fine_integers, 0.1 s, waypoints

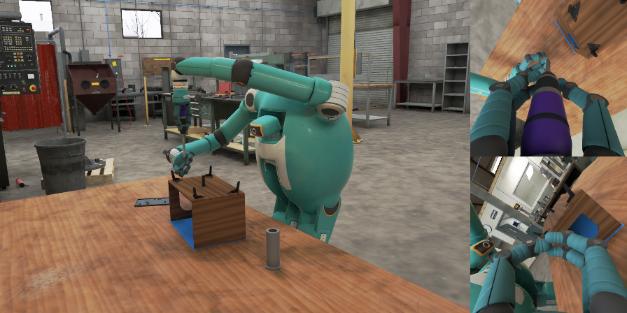R 397 -195 942, 17 99 0, 59 -10 -80, 0, tips 0 -4 128, 12 3 129, -12 4 130. L 409 -199 1103, 1 -1 -100, 77 64 0, 21, tips 0 19 144, 12 -20 146, -12 -18 146. Base. Camera 1099 1338 1319, -51 -84 -20, -85 52 -3
39660,-19518,94206,-15624,-3744,-6369,0,0,-430,12801,1151,342,12944,-1152,391,12957,40936,-19940,110311,13265,28304,-112,2102,0,1944,14433,1152,-1957,14608,-1152,-1780,14575,0,0,0

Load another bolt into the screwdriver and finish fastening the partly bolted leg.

39628,-19487,94101,-15630,-3741,-6365,0,0,-158,12619,1152,144,12852,-1151,218,12840,40800,-20267,108961,13465,28230,-147,671,0,-1002,12887,1152,642,13449,-1152,269,13698,-37,44,0
